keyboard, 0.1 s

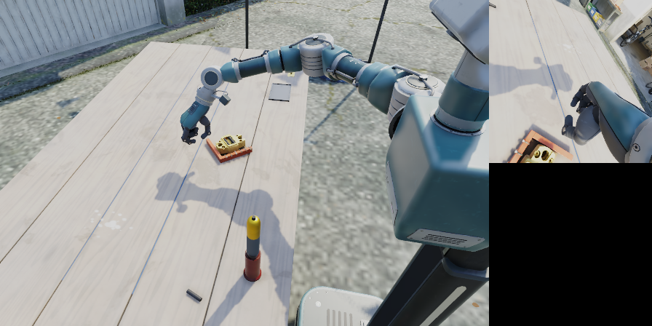R -160 680 833, 10 99 1, -84 9 -53, 9, tips 17 30 107, 17 65 108, 7 43 74, -10 40 66, -21 39 60. Base. Camera 1538, 0 69 73, 100 1 0

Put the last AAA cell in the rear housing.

> a2 f1 s23 k1 q1 x1
